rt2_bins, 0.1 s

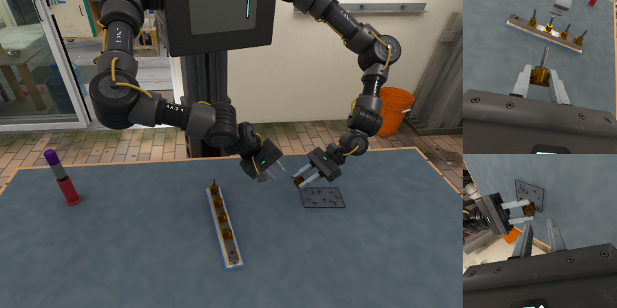R 479 38 188, 0 62 -78, -1 -78 -62, 26. L 483 129 123, -1 -86 -51, -100 -2 4, 30. Camera 1005 -326 777, -71 29 -64, 37 93 1

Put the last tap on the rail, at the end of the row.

0 128 128 128 128 128 128 195 128 121 129 123 126 128 255
